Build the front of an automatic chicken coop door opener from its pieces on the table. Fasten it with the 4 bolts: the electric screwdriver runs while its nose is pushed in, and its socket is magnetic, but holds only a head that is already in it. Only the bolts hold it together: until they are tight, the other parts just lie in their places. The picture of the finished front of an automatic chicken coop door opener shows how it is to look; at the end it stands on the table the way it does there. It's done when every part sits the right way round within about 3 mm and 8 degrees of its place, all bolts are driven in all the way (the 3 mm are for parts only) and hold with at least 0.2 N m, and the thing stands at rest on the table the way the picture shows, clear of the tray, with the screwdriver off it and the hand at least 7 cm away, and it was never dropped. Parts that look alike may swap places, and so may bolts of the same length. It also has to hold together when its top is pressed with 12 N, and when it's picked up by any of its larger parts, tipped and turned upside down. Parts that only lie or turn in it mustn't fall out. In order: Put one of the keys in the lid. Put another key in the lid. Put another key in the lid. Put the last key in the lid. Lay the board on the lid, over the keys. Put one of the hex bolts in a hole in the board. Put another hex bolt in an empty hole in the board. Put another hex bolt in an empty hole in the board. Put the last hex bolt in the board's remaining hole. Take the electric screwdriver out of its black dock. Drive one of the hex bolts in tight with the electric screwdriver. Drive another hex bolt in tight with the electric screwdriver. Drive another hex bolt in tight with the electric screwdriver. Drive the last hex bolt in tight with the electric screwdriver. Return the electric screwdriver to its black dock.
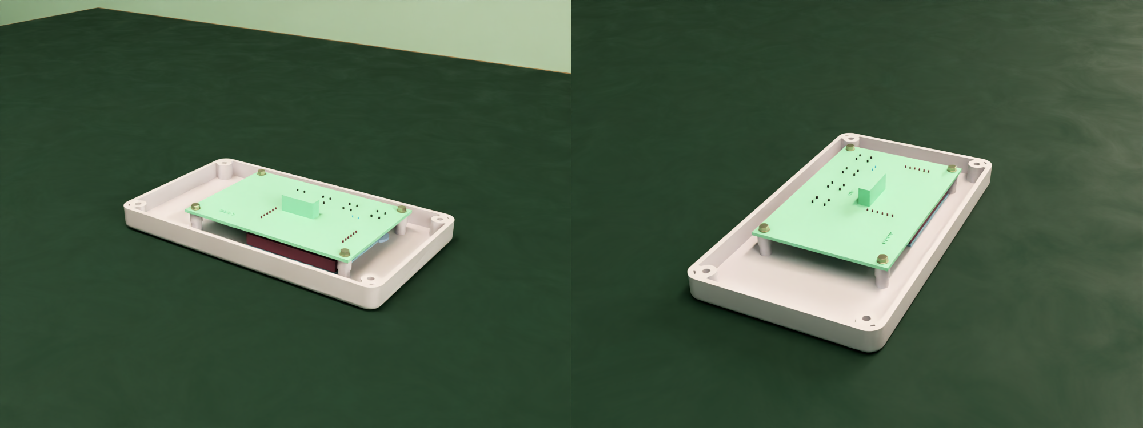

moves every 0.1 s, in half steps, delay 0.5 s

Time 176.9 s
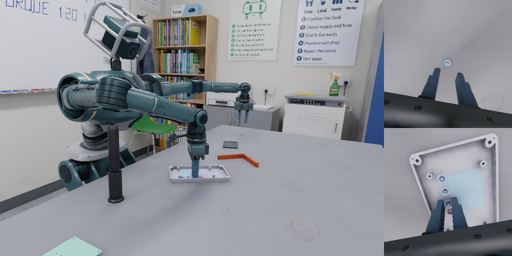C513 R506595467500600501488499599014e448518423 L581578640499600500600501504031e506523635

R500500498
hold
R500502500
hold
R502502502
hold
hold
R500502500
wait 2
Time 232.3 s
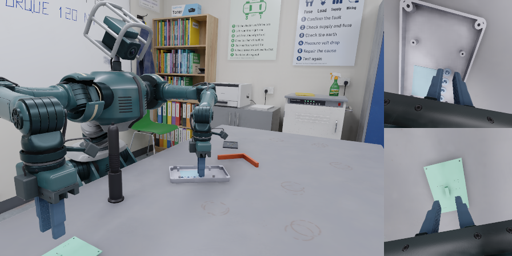C513 R438578355500600500587500450028e381519405 L512591467500600500512500401020e518525541

L534492598500526500500
L536494598502526500500
L538490600502526500500
L538490600502526500500
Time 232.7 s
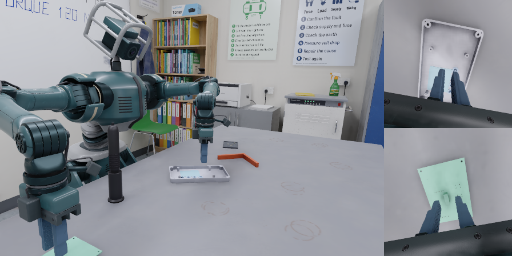C513 R438587355500600500586500450028e381522404 L515581475500600500505500400014e521518547

L538490600502526500500
L536492598500526500500
L534492598500526500500
L532492600502526500500
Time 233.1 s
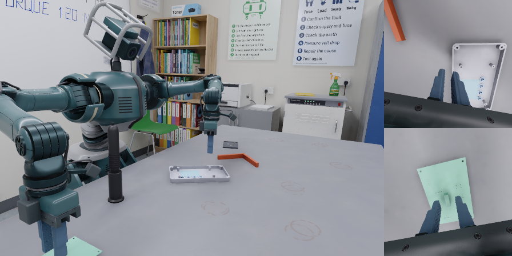C513 R438587355500600500587500450028e381522404 L523579495501600500485500401014e527516568

L532492598502526500500e477500590
L532494600502526500500
L534494600500526500500
R500502500 L536494600500526500500
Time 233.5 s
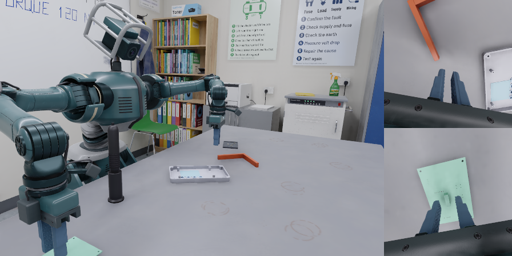C513 R438587355500600500587500450028e381522404 L531577516501600499467500406014e528516589

L536492596502526500500
L536492596502526500500
L536492596500526500500
L538492596500526500500
